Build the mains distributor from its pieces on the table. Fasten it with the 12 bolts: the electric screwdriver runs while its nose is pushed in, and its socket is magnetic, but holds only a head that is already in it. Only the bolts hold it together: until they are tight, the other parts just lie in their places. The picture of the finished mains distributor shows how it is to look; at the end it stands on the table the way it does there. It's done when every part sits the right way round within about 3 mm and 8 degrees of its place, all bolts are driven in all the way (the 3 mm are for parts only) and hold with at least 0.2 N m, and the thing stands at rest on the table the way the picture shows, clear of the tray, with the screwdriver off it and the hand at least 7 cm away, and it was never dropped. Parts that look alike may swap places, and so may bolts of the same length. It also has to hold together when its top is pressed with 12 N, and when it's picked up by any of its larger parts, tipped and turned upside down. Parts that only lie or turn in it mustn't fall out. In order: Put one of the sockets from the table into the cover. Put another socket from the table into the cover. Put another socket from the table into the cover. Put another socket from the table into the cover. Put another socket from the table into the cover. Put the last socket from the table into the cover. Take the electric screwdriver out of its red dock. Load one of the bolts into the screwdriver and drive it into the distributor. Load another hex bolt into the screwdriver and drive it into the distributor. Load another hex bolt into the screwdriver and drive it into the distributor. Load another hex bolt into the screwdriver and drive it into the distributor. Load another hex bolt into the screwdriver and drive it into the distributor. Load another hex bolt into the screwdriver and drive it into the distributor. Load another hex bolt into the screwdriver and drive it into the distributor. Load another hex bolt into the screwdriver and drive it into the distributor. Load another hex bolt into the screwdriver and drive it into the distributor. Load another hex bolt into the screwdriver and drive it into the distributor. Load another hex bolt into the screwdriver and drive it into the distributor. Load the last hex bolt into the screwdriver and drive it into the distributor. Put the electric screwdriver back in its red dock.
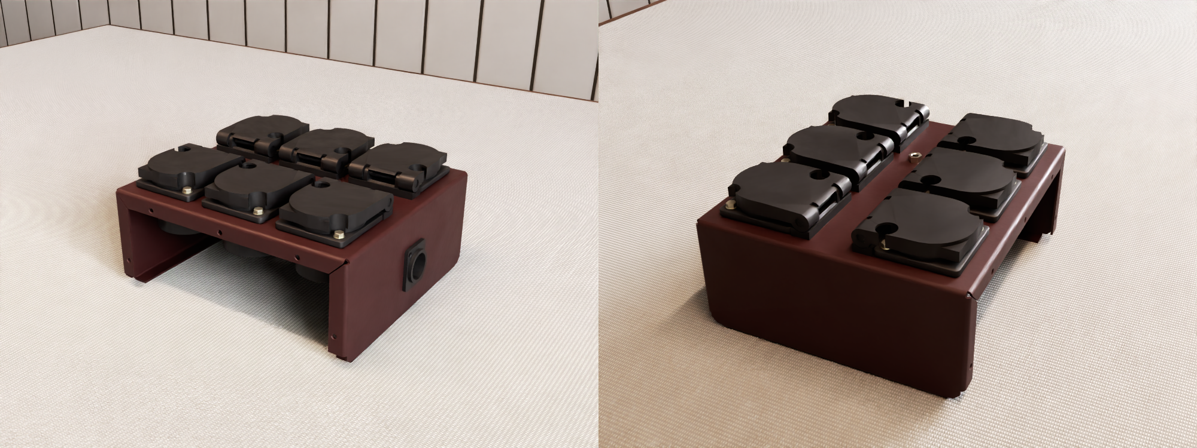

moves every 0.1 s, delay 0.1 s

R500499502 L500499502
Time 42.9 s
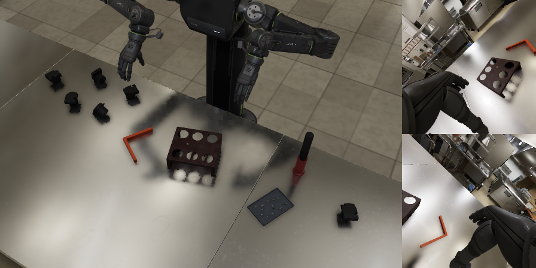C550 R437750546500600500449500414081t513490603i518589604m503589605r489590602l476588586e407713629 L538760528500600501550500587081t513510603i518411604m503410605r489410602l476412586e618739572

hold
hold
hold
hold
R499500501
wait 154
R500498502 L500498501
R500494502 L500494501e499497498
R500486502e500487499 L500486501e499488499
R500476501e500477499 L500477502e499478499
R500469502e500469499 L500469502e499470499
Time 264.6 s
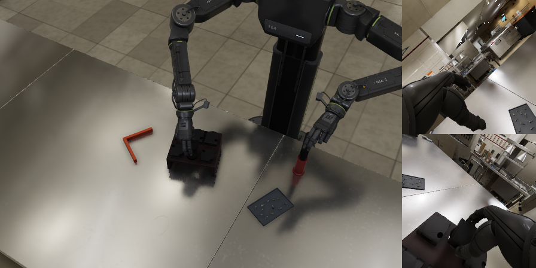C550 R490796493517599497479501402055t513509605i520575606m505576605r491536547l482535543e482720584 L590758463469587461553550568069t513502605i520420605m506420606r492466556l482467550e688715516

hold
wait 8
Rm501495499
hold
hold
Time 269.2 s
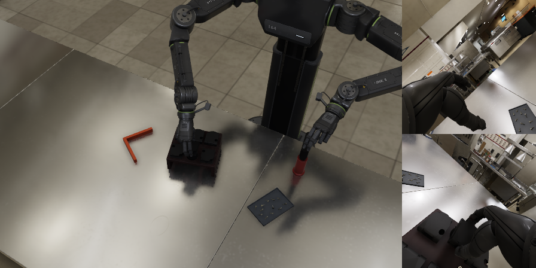C550 R490799494514599497478500402055t513509605i519575606m506576605r491536547l482535543e483721584 L590758463469587461553550568069t513502605i520420605m506420606r492466556l482467550e688715516

R497500502
R497500502t501512498
R499500502500500502500m499494499
R501501501500500504500t501512499i499491500
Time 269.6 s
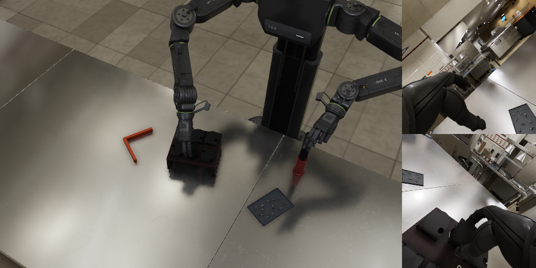C550 R489799494514599497478500402055t513509605i519576606m506576605r491536547l482535543e483721584 L590758463469587461553550568069t513502605i520420605m506420606r492466556l482467550e688715516

R503502501501500506500
R504503501502500508500
R505503501502500509500m501495500
R505503501502500509500e506497491
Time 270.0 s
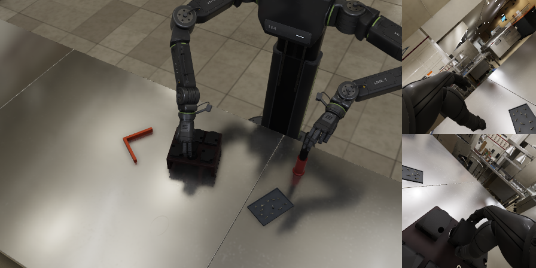C550 R489800494508600498478500402054t513508605i519575606m505575605r491536547l482535543e483720583 L590758463469587461553550568069t513502605i520420605m506420606r492466556l482467550e688715516

R505504501502500508500
R504505501501500506500m500495499
R503505501501500504500
R502506501
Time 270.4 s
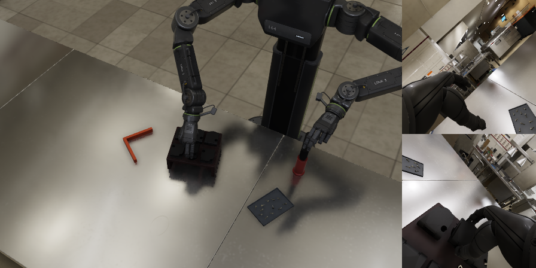C550 R491802493499600500478500402054t513509605i519575606m506576605r491536547l482535543e485720581 L590758463469587461553550568069t513502605i520420605m506420606r492466556l482467550e688715516

R501506501
R501507501t500512499
R500507501
R500507501
